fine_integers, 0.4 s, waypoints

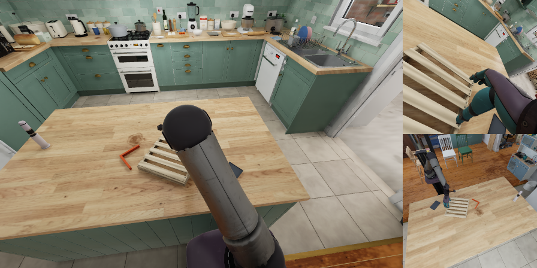R 619 146 140, 1 0 -100, 89 -46 0, 96, tips 15 -8 124, 21 102 125, 4 102 125, -13 103 121, -28 102 104. Base. Camera 23 142 806, 70 -9 -71, -13 -99 0
61879,14621,13969,26841,16288,77,9553,1470,-848,12411,2111,10199,12547,414,10212,12544,-1286,10306,12142,-2752,10155,10381,0,0,0

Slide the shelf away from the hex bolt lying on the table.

61891,14652,13965,26825,16275,74,9525,1473,-838,12464,2110,10183,12537,411,10196,12545,-1291,10307,12139,-2752,10165,10384,3,-1239,-2
